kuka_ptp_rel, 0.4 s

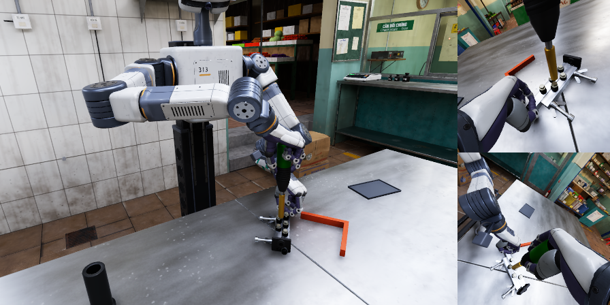R joints 82 34 -82 84 -69 62 145, 565 -52 197, -10 8 -99, 18 98 6, 23, tips 17 30 124, 25 65 125, 6 71 126, -10 43 56, -22 41 50. L joints 31 19 -58 104 2 -83 84, 526 13 10, 10 -26 -96, -95 -31 -2, 0, tips 18 -44 101, 20 -51 104, 7 -45 62, -10 -43 56, -21 -41 51. Torso joints 666. Camera 1041 -486 474, -81 48 -35, 51 86 -2

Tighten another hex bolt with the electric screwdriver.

R: PTP_REL {A1 -0.72, A2 0.69, A3 0.42, A4 0.73, A5 0.90, A6 -0.12, A7 -0.32}
R: GRIP(8.3)
L: GRIP(0.1)
